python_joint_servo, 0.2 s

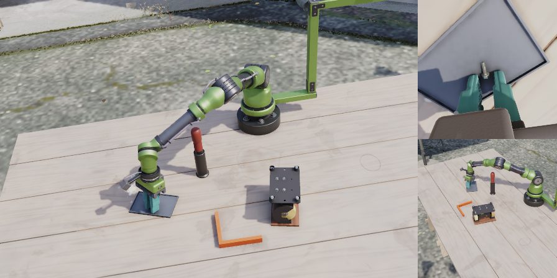R joints 25 62 -44 69 28 66 139, 381 -434 18, 10 -12 -99, 77 64 0, 18. Camera 1516 -245 1210, -77 2 -64, 11 99 -11
arm.servo_j([0.445, 1.077, -0.764, 1.203, 0.488, 1.157, 2.435])
arm.gripper.move(0.018)

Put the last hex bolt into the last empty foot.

arm.servo_j([0.443, 1.079, -0.767, 1.203, 0.491, 1.156, 2.441])
arm.gripper.move(0.000)
